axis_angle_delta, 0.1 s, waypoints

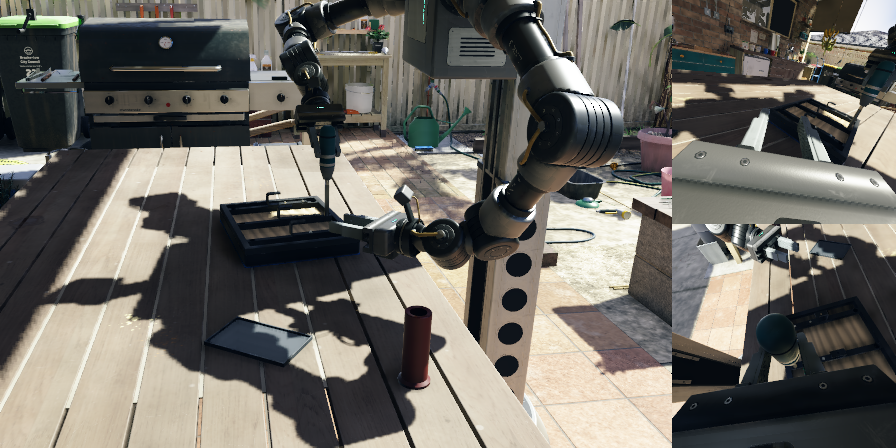R 325 17 196, -16 75 -64, 98 21 0, 36. L 312 323 131, 81 -58 -2, -58 -81 1, 40. Base. Camera 407 1458 543, -7 -94 -34, -100 7 2

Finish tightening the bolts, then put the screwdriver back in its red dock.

right position: 0.0 0.0 0.2; rotation: 0.00 0.00 1.00 3.5; gripper: 2.6
left position: 0.0 0.0 0.0; rotation: 0.16 -0.99 -0.05 0.4
base: 0.0 0.0 -0.1
